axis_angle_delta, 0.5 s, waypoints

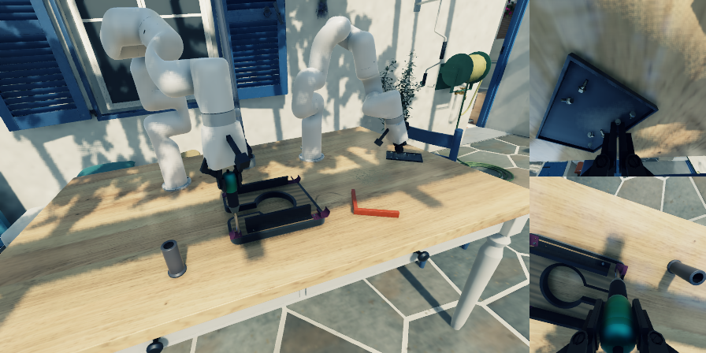R 521 -136 206, 0 0 -100, 28 -96 0, 36. L 216 715 31, 4 34 -94, -99 11 0, 2. Camera 1072 -183 487, -86 22 -46, 29 95 -8

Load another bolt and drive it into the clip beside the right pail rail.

right position: -0.2 -0.1 -0.7; rotation: -0.67 0.69 -0.27 0.1; gripper: 0.0
left rotation: 0.28 -0.85 -0.46 0.1; gripper: 0.0
